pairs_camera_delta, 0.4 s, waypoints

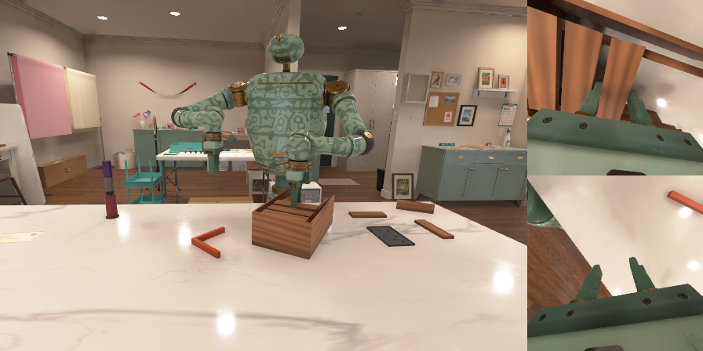R -202 -21 1086, -3 97 22, -14 22 -97, 48. L 112 97 922, -2 97 23, 37 -20 91, 43. Base. Camera 417, 2 -97 -23

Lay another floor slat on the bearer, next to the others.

R: position x=+0 y=+0 z=+0 | L: position x=+0 y=+1 z=+0 rotation rx=+0.0 ry=+0.5 rz=+0.1 grip=+15 | base forward=+0 left=+0 turn_left=+0.0
